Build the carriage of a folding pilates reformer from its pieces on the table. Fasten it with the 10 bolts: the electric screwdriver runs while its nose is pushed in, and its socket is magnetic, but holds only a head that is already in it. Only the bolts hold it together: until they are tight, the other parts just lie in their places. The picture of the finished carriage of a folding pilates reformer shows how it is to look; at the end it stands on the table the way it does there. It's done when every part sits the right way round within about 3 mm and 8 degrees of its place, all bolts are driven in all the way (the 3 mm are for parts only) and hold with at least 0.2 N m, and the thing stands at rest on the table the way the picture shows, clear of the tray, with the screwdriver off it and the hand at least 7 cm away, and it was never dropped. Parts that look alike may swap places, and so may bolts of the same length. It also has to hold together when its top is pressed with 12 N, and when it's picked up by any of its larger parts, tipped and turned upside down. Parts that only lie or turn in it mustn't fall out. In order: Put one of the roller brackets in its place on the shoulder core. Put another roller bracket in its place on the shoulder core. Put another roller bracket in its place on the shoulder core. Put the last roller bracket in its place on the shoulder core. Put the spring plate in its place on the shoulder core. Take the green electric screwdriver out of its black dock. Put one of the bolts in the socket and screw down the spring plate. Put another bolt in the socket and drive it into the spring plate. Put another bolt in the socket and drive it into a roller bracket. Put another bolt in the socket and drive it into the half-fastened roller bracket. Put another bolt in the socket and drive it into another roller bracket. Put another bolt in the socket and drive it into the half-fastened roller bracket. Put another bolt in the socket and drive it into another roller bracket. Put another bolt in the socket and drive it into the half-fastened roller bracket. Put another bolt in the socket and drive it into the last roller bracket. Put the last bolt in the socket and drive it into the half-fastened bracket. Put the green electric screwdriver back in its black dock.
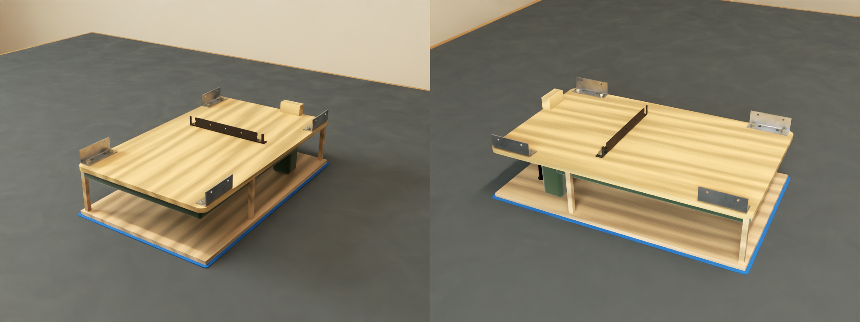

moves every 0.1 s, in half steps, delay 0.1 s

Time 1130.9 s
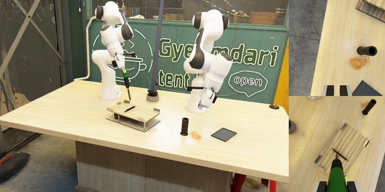C520 R474603636540592499506496400030e437519749 L579623544468595505513500599008e606522648

R492516584504500518500 L583462472499498492500
R492516573501498515500 L574466475499498492500
R494516555502498512500 L563474479500500494500
R496512537 L547480483
R499510520501500504500 L531488487499500498500
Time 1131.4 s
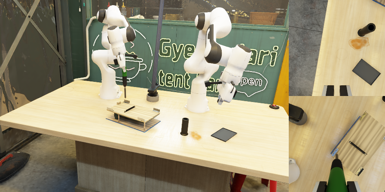C520 R472607655527596501507499400030e436526769 L598615538474596504513499599008e609522648

R499506509 L520494491
L509498495499500498500
hold
hold
L498500501
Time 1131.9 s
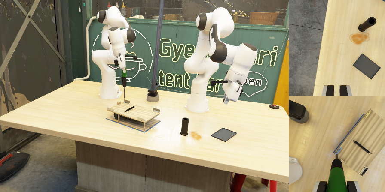C520 R472609659525597501507499400030e436528772 L604612535475597504513499599008e610523646

hold
R500498500501500502500
hold
hold
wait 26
R498502501
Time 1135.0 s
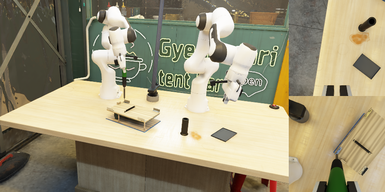C520 R472609659524597502507500400030e436528771 L604612535475597504513499599008e610523646

R498506501
R497512499
R496516499
R496516501
R501512502
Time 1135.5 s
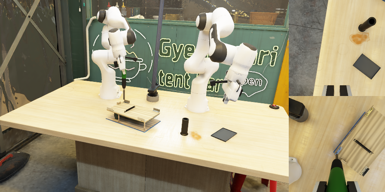C520 R471612659524597502507500400030e436527770 L604612535475597504513499599008e610523647

R503508501
R501506502
hold
R500502500
R500502500
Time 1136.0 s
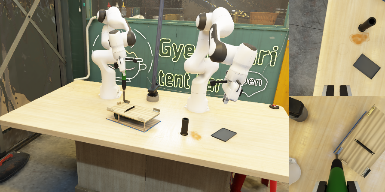C520 R472614660524597501507500400030e436527770 L604612535475597504513499599008e610523647

R500504500
R500504500
hold
hold
hold
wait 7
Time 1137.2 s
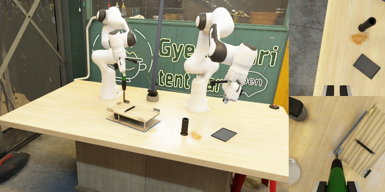C520 R472615660524597502507500400030e436526769 L604612535475597504513499599008e610523647

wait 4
R501500502
R499500504
R500500506
R499500504
R500500500
R501500496
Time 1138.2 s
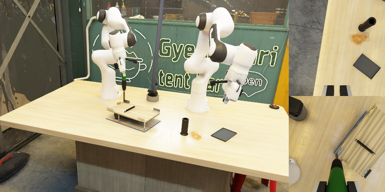C520 R472615660524597501507499400030e436527770 L604612535475597504513499599008e610523646

R501500491
R501500491502500499500
hold
R499500503
R498500507
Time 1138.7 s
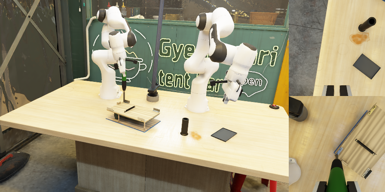C520 R472615659524597503507501400030e436525767 L604612535475597504513499599008e610523647

R501502508
hold
R502502499
R500502494
R500502494
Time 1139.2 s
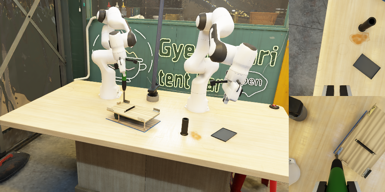C520 R472615660524597502507500400030e436527769 L604612535475597504513499599008e610523646

hold
R499502504
hold
R499504503
R499504498
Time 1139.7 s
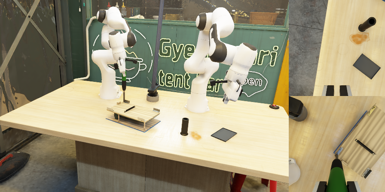C520 R472615660524597502507500400030e436526769 L604612535475597504513500599008e610523647

R501506497
hold
R502506499
R500508500
R501508502
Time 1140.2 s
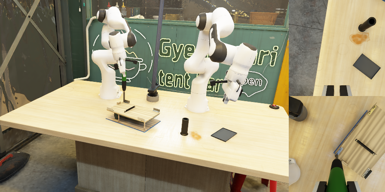C520 R472616659524597502507501400030e436526768 L604612535475597504513499599008e610523647

R501508502
hold
R500508500
hold
R500508500
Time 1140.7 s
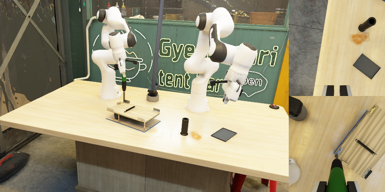C520 R472616659524597502507500400030e436526768 L604612535475597504513499599008e610523647

hold
hold
hold
hold
hold
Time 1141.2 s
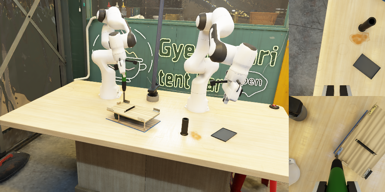C520 R472617659524597502507500400030e436526768 L604612535475597504513499599008e610523647

hold
hold
R501508502
hold
R502508499
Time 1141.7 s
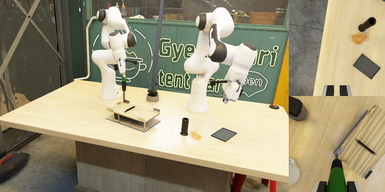C520 R472617659524597502507500400030e436526768 L604612535475597504513499599008e610523647

hold
R500508500
hold
R501508502
hold
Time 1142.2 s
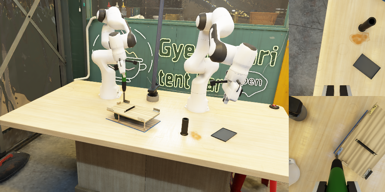C520 R472617659524597502507501400030e436526767 L604612535475597504513500599008e610523647

R501508502
hold
R500508500
hold
hold
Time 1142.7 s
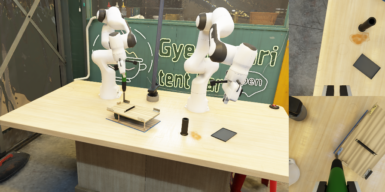C520 R472617659524597502507500400030e436526768 L604612535475597504513500599008e610523647

hold
R501508502
hold
hold
R500508500
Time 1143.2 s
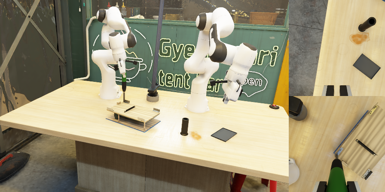C520 R472617660524597502508500400030e436526767 L604612535475597504513499599008e610523647

hold
hold
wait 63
R500506500
R500502500
R500496500
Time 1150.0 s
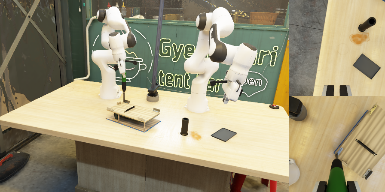C520 R472617659524597502507500400030e436526767 L604612535475597504513499599008e610523647

R500490500
R501482497
R505470492500502500500
R515462482500504500500
R526464472500508500500
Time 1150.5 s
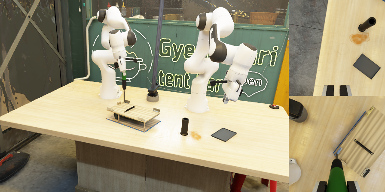C520 R472612658524597502506500400030e436526769 L604612535475597504513499599008e610523647

R540468458500510500500e519484463
R553472447499514498500
R563480439499518498500
R572486434499520498500
R579490431500520500500
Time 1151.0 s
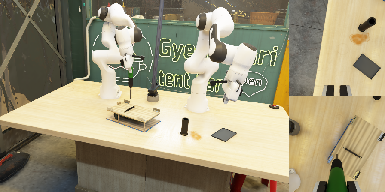C520 R484606647524597499495501400030e440521757 L604612535475597504513500599008e610523647

R583492430498520501500
R583492430497520499500
R584492432497520497500
R585492435497520499500
R584492438499520498500
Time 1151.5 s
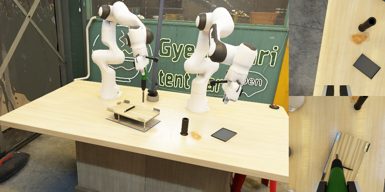C520 R505604629523597495476501403030e445518734 L604612535475597504513500599008e610523647

R584492438499518498500
R583492434499516498500
R582492432497514499500
R581492430497514499500
R582494432499512498500
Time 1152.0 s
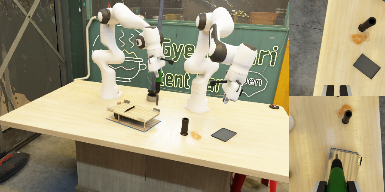C520 R527602612522597491461501408030e447521708 L604612535476597504513500599008e610523647

R579496431499510498500
R579496429499510498500
R579494431497510499500
R581494435497508499500
R580494439497506499500
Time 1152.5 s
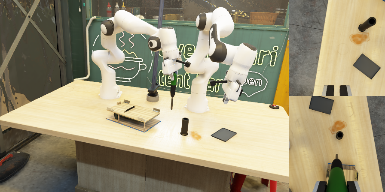C520 R548601594521597489451501413030e455534684 L604612535476597504513500599008e610523647

R571498444497506499500
R560502453497506499500
R547506464
R534506475498502501500
R518504485
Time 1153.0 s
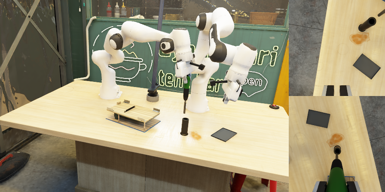C520 R566601580521597488447501415030e470554672 L604612535475597504513500599008e610523647

R509502495
hold
hold
hold
R500498500
hold
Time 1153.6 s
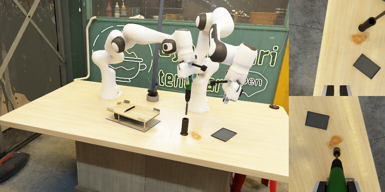C520 R568602579520597487446500416030e473558671 L604612535475597504513499599008e610523647

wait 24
R500500500
R500508500
R500518500
R500532500
R500544500
R498558501
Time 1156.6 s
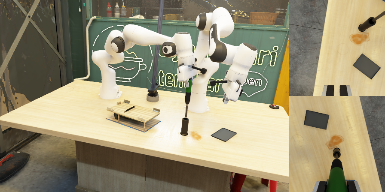C520 R568607579520597487446500416030e473558670 L604612535475597504513499599008e610523647

R498566501
R500566500
R503558501499500498500
R500546500
R498538501
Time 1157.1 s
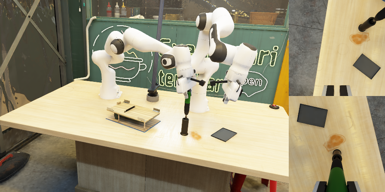C520 R568624579521597487446500416030e472561669 L604612535475597504513499599008e610523647

R498532501
R500526500
R500518500
R500514500
R500508500
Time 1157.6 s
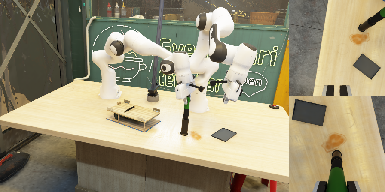C520 R568631579521597487446500416030e472563667 L604612535475597504513499599008e610523647

hold
R500500500
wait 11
R500502500500500500526
hold
hold
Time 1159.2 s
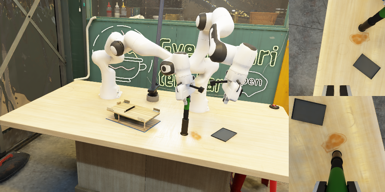C520 R568632579521597487446500416036e472563667 L604612535475597504513499599008e610523647

R500500500
hold
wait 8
R500494500
R500484500
R500470500
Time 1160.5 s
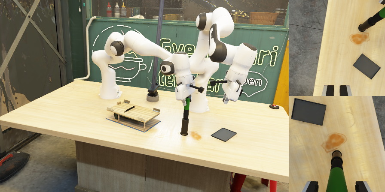C520 R568632579521597487446500416056e472563667 L604612535475597504513499599008e610523647

R500458500
R500446500
R499440498
R499444498
R500454500
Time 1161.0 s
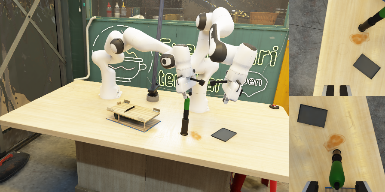C520 R568620579521597487446500416056e472560669 L604612535475597504513499599008e610523646

R501468502
R500480500
hold
hold
hold
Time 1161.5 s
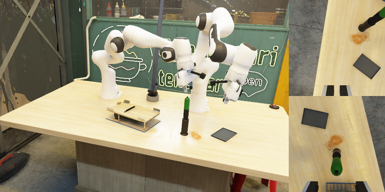C520 R568612579521597487446500416056e472558670 L604612535475597504513499599008e610523646

R500500500
hold
hold
hold
hold
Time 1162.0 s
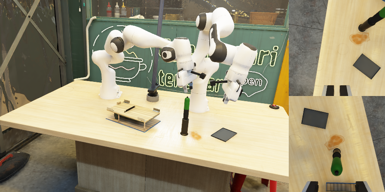C520 R568613579521597487446500416056e472559670 L604612535475597504513499599008e610523646

hold
hold
hold
hold
hold
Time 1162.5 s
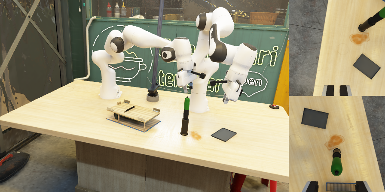C520 R568613579521597487446500416056e472559670 L604612535475597504513499599008e610523647

done
